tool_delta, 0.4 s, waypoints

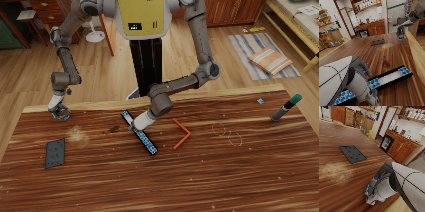R -585 844 506, 17 97 -14, -73 3 -69, 0, tips 18 41 123, 20 59 124, 7 49 68, -11 47 60. L -134 795 418, -21 94 26, 78 0 63, 24, tips 15 -23 122, 17 -79 124, 7 -47 80, -11 -44 71. Base. Camera 869, -2 83 56, 100 2 0

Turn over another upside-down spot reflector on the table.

R501508499500481500500t503508497i501491495m500499501r500500500 L500500500500500500501t499500500i500500500m500500499r500500500 B500500500
